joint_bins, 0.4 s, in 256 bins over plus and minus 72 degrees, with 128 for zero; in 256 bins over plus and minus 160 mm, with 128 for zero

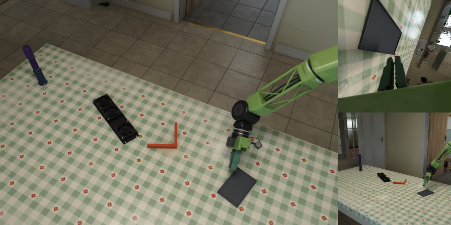R joints 3 60 84 79 58 -71, 1041 157 53, 21 82 -52, -25 57 79, 6. Torso joints 605. Base. Camera 1260 699 1084, 4 -62 -78, -100 -6 0

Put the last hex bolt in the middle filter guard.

128 128 118 104 129 98 0 128 128 128 128
